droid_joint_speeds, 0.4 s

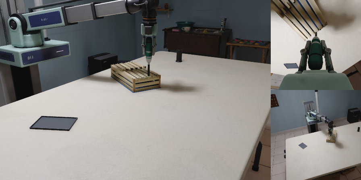R joints -12 99 146 146 2 -100 77, 772 161 196, -2 3 -100, 90 43 -1, 30. Torso joints 580. Base. Camera 1405 -873 449, -53 77 -35, 82 57 -1

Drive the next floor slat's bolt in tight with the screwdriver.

[0.00, 0.00, -0.001, -0.001, 0.00, 0.00, 0.00, 1.00, 0.000, 0.000, 0.000, 0.000]
